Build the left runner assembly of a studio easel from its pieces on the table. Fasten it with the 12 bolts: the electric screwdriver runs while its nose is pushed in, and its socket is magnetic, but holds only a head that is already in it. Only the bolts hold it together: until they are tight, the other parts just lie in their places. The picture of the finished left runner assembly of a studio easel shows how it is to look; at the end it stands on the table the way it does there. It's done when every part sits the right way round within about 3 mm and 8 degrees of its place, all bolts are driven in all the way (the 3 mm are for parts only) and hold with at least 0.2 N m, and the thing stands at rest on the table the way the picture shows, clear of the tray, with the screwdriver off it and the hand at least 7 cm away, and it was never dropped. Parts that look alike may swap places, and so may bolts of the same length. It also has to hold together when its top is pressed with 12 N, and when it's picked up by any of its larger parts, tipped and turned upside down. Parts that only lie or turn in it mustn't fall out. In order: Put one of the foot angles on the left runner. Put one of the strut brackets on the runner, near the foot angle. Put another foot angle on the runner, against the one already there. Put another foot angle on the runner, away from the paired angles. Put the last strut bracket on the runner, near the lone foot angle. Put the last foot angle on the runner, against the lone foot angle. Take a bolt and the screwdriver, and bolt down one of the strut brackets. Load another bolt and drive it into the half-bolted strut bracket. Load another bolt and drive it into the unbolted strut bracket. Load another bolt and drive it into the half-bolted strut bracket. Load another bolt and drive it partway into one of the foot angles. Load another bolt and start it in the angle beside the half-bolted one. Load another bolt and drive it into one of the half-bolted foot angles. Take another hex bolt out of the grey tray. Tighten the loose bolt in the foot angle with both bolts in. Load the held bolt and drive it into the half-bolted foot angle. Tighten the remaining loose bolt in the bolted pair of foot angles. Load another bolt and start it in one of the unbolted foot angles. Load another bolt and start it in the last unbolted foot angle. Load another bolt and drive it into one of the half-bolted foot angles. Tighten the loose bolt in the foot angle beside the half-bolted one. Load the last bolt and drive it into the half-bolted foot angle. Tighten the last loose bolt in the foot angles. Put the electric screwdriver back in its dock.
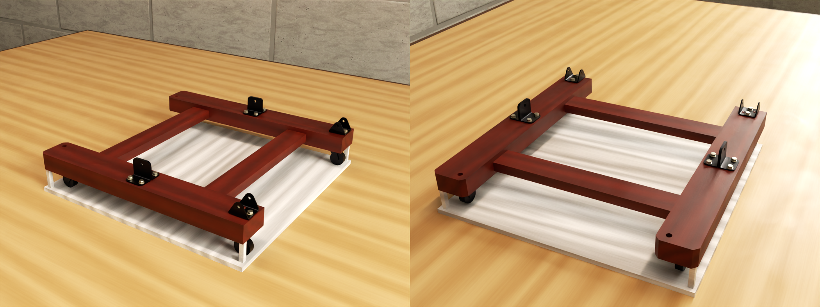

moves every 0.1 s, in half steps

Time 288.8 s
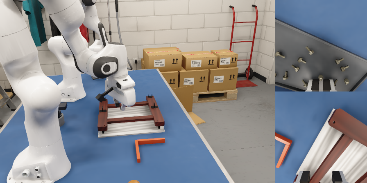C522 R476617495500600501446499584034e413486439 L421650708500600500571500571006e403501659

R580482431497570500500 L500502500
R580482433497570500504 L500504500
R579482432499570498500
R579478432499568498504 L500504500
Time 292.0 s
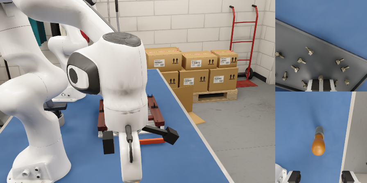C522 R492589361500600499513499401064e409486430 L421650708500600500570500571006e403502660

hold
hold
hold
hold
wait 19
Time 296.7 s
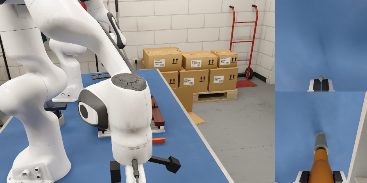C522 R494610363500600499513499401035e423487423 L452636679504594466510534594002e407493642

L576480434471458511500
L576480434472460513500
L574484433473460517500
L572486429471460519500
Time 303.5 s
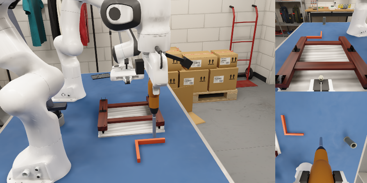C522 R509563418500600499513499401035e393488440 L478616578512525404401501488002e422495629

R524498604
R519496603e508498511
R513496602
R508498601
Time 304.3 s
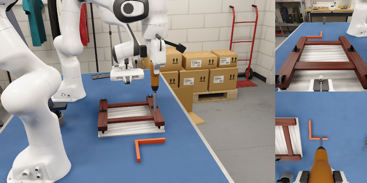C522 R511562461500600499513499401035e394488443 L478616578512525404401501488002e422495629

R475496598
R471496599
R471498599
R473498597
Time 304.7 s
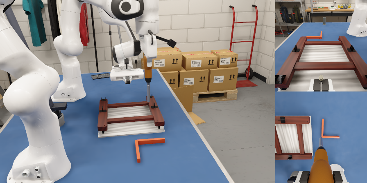C522 R505562482500600499513499401035e393488444 L478616578512525404401501488002e422495629

R473498597
R472498600
R472498600
R472496600
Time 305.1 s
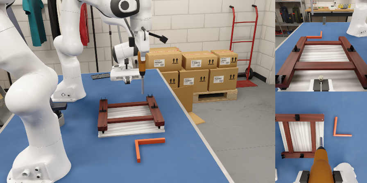C522 R499562504500600499513499401035e396488445 L478616578512525404401501488002e422495629

R471496599e521498515
R471498599
R474498599
R475498598
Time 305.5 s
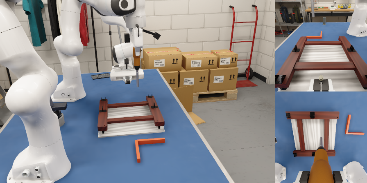C522 R493562525500600499513499401035e402487448 L478616578512525404401501488002e422495629

R474496599
R474496599
R472496600
R472498600
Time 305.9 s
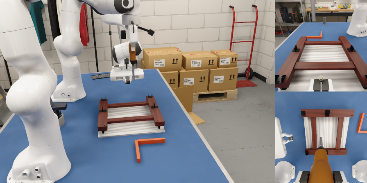C522 R487561546500600499513499401035e415487451 L478616578512525404401501488002e422495629

R472498600
R472498600
R471502599
R472510593
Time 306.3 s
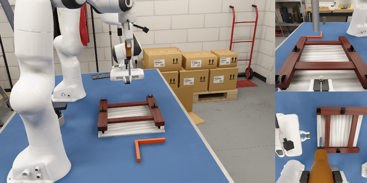C522 R482561565500600499513499401035e433492457 L478616578512525404401501488002e422495629

R479520575
R484524556
R491522532
R495514514
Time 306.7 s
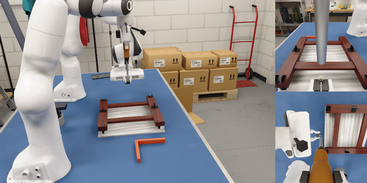C522 R478566578500600499513499401035e443498464 L478616578512525404401501488002e422495629

R500506503
L502500499
hold
hold
hold
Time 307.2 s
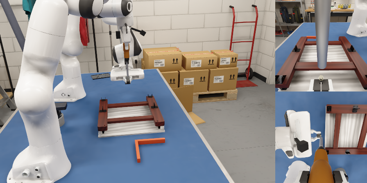C522 R478567578500600499513499401035e443498464 L479616578512525404401501488002e422495629

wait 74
R500500500
R500504500
R501512502
R500518503
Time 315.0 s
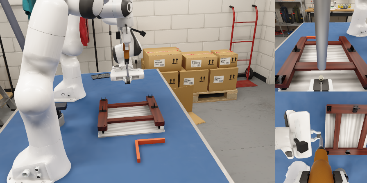C522 R478568578500600499513499401035e444498464 L479616578512525404401501488002e422495629

R500518503499500498500
R500512503
R500508503
R501506502
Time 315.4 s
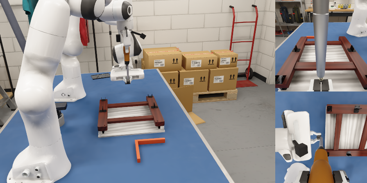C522 R478571579501600499513499401035e444499465 L479616578512525404401501488002e422495629

R500504500
R500502500
R500502500
R500502500
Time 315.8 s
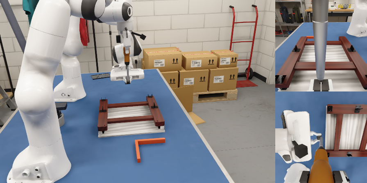C522 R478572579501600499513499401035e445499465 L479616578512525404401501488002e422495629

R500504500
R498508501 L500498500
R498510501
R500512500
R500512500 L499498498
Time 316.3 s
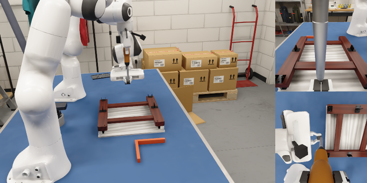C522 R478573579501600499513499401035e445499466 L479617578512525404401501488001e422495629

R499512498
R499512498 L499496496493498500500
L500496497480498497500
R500508500 L500496497469500495500
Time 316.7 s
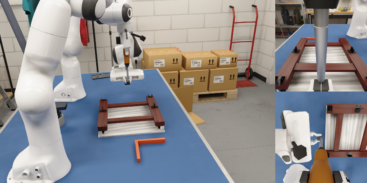C522 R478574579501600498513498401035e445500466 L478616578513519403401501487001e424497631

L500496497466500495500
L499496496472500496500
R502508499 L499498498484500499500
hold
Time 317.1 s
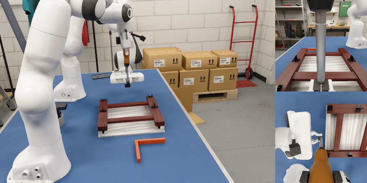C522 R478574579501600499513499401035e445499466 L478616577513501401401501487002e431504640

R502504499 L500496500
hold
R500504500
hold
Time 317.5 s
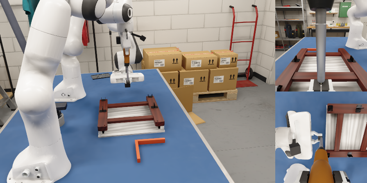C522 R478574579501600499513499401035e445499466 L478616577512500401401500488002e431504640

hold
hold
hold
hold
hold
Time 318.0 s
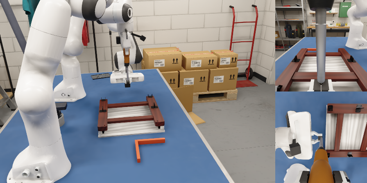C522 R478574579501600499513499401035e445500466 L478616577512500401401500488001e431504640

hold
hold
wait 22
L500498500500500500514
L500498500500500500511
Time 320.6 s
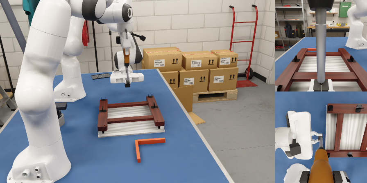C522 R478574579501600499513499401035e445500466 L478616577513500401401500487001e431504640

hold
hold
R500500500
R498492501
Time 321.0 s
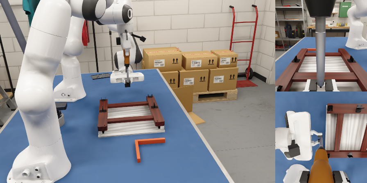C522 R478575579501600499513499401035e445500466 L478616577512500401401500488012e431503640

R497486500
R493482498 L499502508
R487484492 L497502520501500502500
R470488483 L497502540505500506500
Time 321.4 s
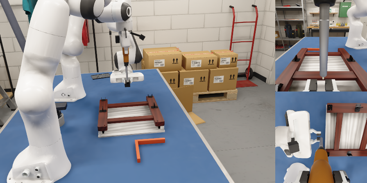C522 R477573578501600499513499401035e443498465 L478616578512500401401500488012e431503641

R451492471e463474473 L496502555510500510496
R435504463 L497506570515498517500
R426516457 L497510574520498520500
R419524458 L495512578521498522500
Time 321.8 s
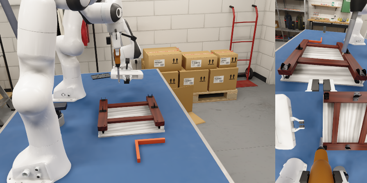C522 R466573572501600499513499401035e432492459 L477617591513510401401492486006e425500640

R420528459 L495510578521498522500
R423534460500500503500 L495512581522496523500
R434538462 L497514580522494523500
R454542472 L498514581522494523500
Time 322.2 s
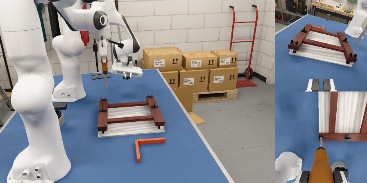C522 R448581563500600500513500401035e415488455 L476620610512530405405476480006e420497639

R474540485 L498512581521494522500
R491534494 L498512581523492521500
R496528501 L497514580523492521500
R500518503 L497514580523492521500
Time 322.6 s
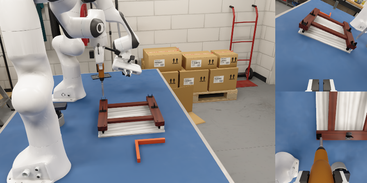C522 R444589561500600499513499401035e417488455 L476623627512546412411465470006e417496639

R498512501 L493514582523490521500
L492512580523488521500
L491510579523488521500
L484512576523488521500
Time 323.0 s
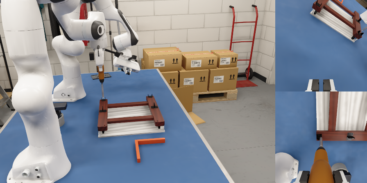C522 R444591561500600499513499401035e418489456 L474625645510561422420458457006e416495640

L477512579523488518500
L469512575523488518500
L463510572523486518500
L455510563525486517500
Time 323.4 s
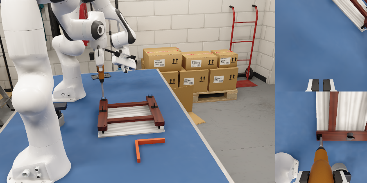C522 R444590561500600499513499401035e418489456 L468628661509574434431456442006e413495641

L447510556525486517500
L442512550523484515500
L438510548523484515500
L436510548523484515500
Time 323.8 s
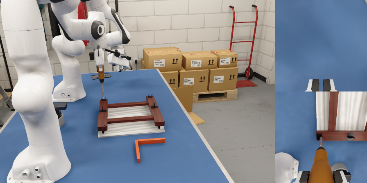C522 R444591561500600499513499401035e418489456 L456630673507585448444460427006e409493639

L437508549525482514500
L434510546524482512500
L433512544524482512500
L435512543524482512500
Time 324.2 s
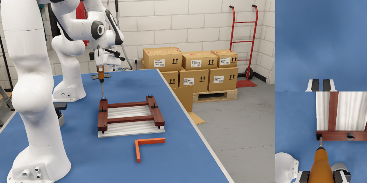C522 R444591561500600499513499401035e418489456 L442632683505593464458470415006e404491637

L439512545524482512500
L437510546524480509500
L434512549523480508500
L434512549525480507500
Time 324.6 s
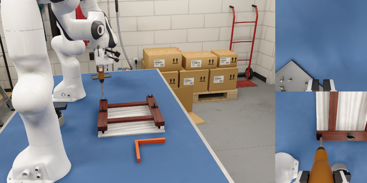C522 R444590561500600499513499401035e418489456 L428634693503598481473483405006e402491638

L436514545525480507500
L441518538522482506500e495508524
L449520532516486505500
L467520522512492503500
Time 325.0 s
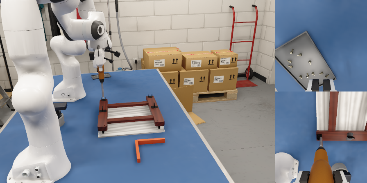C522 R444590561500600500513500401035e418489456 L416637702501600496486496401006e401492643

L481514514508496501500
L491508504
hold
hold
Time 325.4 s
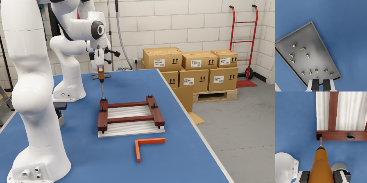C522 R444590561500600499513499401035e418489456 L414639704500600500488500401006e401493645

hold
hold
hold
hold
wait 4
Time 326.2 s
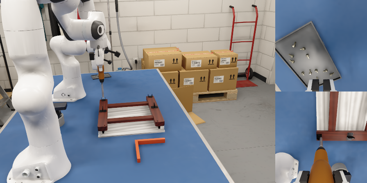C522 R444590561500600499513499401035e418489456 L414639704500600500488500401006e402493645

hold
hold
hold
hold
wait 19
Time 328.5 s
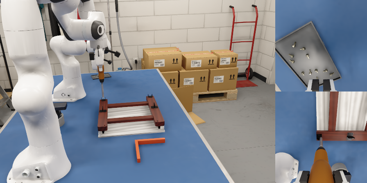C522 R444590561500600499513499401035e418489456 L414639704500600500488500401006e402493645

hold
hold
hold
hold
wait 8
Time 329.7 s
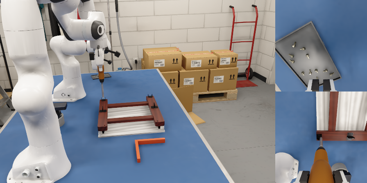C522 R444590561500600499513499401035e418489456 L414639704500600500488500401006e402493645

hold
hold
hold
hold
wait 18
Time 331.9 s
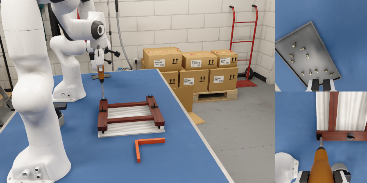C522 R444590561500600499513499401035e418489456 L414639704500600500488500401006e402493645

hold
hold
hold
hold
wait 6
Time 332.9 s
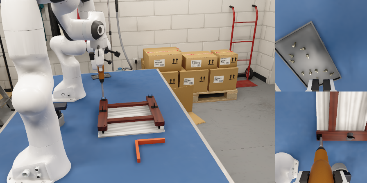C522 R444590561500600499513499401035e418489456 L414639704500600500488500401006e402493645

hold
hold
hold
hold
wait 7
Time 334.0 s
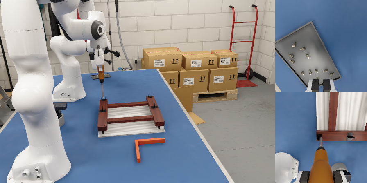C522 R444590561500600499513499401035e418489456 L414639704500600500488500401006e402493645

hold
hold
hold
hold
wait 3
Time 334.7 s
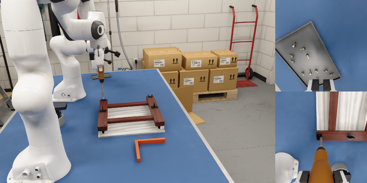C522 R444590561500600499513499401035e418489456 L414639704500600500488500401006e402493645

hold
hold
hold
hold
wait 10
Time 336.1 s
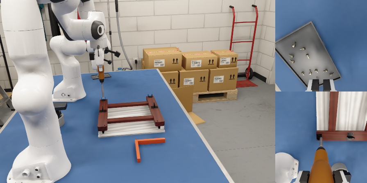C522 R444590561500600499513499401035e418489456 L414639704500600500488500401006e402493645

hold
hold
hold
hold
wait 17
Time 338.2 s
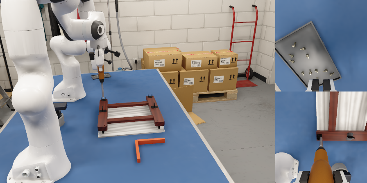C522 R444590561500600499513499401035e418489456 L414639704500600500488500401006e402493645

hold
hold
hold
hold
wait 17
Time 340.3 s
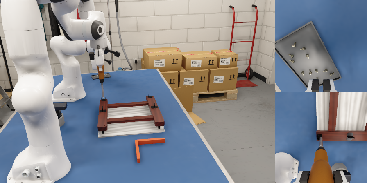C522 R444590561500600499513499401035e418489456 L414639704500600500488500401006e402493645

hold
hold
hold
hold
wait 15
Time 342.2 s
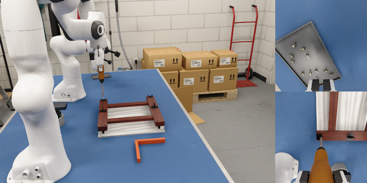C522 R444590561500600499513499401035e418489456 L414639704500600500488500401006e402493645

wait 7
R500500500
R501506502 L501500502500496500500
R501512502 L504498505500492500500
R501514502 L504496509500488500500
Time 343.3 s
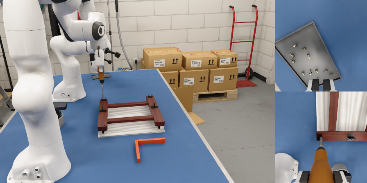C522 R444592561500600499513499401035e420489456 L414639704500600500491500400006e402493645

R500512500 L507496512500484500500
R502508499 L509496516500478500500
R500504500 L510498517500476500500
L510500517500480500500
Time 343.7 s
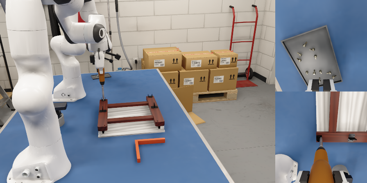C522 R444594561500600499513499401035e422489457 L415638707500600500503500400006e403494645

R498502501 L508504514500484500500
R501502502 L506506511500490500500
R500504500 L502508506
R499504498 L500506503500498500500
